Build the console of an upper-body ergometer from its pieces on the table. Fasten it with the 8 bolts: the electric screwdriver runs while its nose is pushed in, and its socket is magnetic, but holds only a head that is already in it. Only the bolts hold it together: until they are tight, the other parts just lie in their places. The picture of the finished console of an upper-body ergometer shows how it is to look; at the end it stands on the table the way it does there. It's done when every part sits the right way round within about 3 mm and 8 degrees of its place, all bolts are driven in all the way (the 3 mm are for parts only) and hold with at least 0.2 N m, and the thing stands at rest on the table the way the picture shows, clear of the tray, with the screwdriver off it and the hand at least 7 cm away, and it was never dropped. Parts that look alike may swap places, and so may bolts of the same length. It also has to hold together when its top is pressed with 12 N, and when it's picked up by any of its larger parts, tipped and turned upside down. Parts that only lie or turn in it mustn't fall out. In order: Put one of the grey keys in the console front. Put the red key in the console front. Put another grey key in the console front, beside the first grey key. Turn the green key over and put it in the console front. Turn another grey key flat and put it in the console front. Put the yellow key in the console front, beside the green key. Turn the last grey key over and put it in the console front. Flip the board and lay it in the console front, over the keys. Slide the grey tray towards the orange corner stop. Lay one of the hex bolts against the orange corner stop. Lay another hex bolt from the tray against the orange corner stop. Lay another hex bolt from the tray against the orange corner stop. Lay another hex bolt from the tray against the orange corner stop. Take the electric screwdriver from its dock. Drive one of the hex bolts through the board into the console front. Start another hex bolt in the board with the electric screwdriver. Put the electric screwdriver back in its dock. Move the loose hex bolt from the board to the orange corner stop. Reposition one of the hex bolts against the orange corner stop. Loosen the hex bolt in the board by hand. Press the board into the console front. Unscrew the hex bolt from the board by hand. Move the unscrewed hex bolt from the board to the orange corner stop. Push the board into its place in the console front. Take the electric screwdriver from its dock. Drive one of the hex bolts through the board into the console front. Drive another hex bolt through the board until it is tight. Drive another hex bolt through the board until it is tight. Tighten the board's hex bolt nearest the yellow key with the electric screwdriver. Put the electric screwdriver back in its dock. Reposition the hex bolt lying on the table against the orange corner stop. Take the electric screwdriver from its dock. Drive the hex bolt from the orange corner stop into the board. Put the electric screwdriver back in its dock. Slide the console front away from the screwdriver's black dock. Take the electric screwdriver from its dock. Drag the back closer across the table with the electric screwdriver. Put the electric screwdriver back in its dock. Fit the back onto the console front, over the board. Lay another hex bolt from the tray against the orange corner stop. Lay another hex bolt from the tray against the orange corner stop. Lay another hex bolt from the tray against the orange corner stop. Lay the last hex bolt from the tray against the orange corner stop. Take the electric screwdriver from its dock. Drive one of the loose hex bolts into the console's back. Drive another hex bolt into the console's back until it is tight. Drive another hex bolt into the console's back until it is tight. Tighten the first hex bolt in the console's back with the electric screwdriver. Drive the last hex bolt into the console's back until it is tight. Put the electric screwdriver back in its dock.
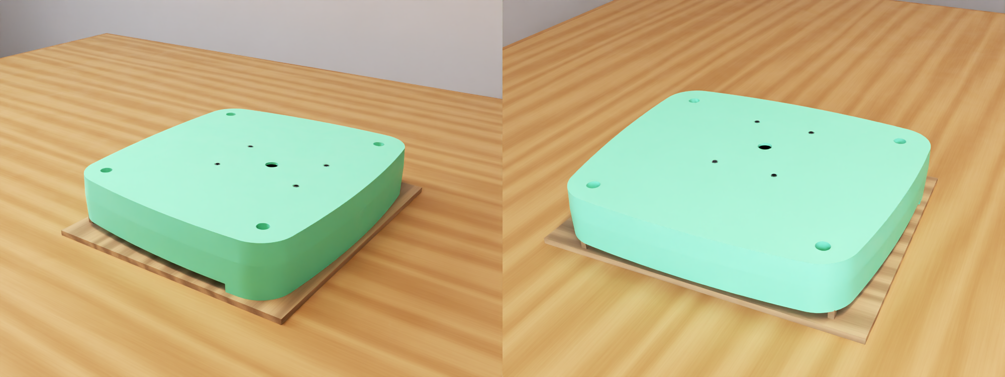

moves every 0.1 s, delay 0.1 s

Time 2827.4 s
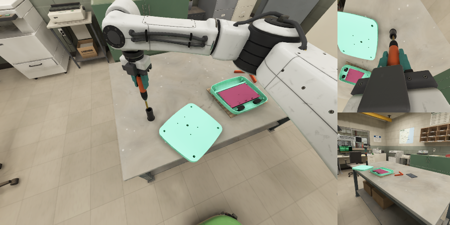C556 R470588343500600501406500534030e551533315 E480556

R503527500
R501528500
R501527500e499512498
R500527499
R500526499
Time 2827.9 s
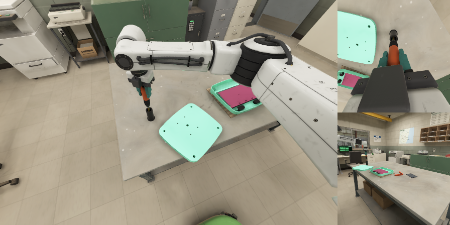C556 R471602343500600502406500534030e552541314 E480556

R500522499
R501515501
R501507501
R500502500
hold
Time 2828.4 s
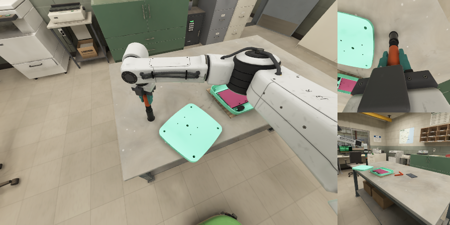C556 R469616344500600502406499534030e550550313 E480556

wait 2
R500500499
R500502499
R500504499
R500505499
hold
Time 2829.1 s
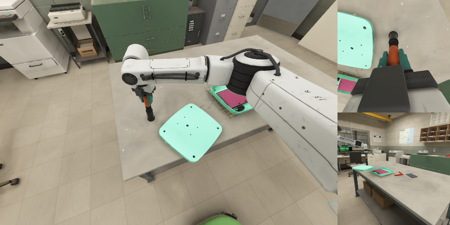C556 R469617344500600503406499534030e550551313 E480556

R500499500500500500500
R500499499
hold
hold
R500499499499500500500
hold
